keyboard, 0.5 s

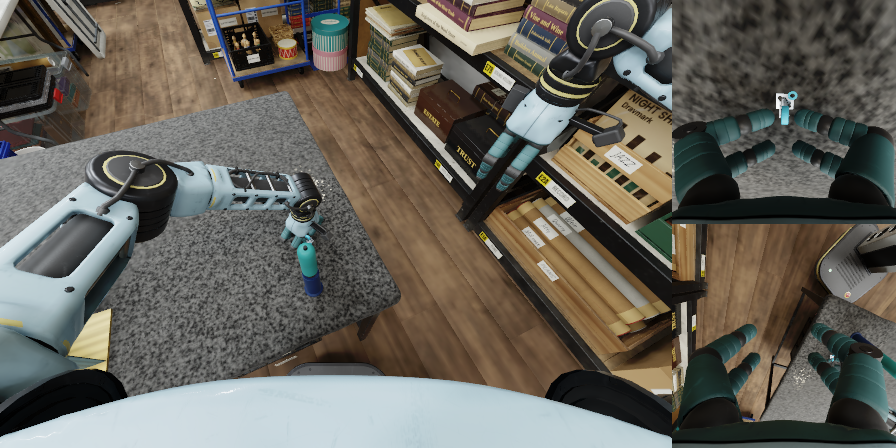R 290 343 329, 0 100 0, -71 0 -71, 56, tips 18 -36 131, 19 36 131, -19 36 131, -19 -36 131. L -97 678 382, -11 99 8, -62 0 -78, 17, tips 19 17 109, 19 -16 109, -19 -16 109, -19 16 109. Base. Head 0 58. Camera 1441, 0 85 53, 100 0 0

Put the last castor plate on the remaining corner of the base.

L> x17 thumb 0 -5 0 index 0 5 -1 middle 0 7 0 ring 0 -7 0
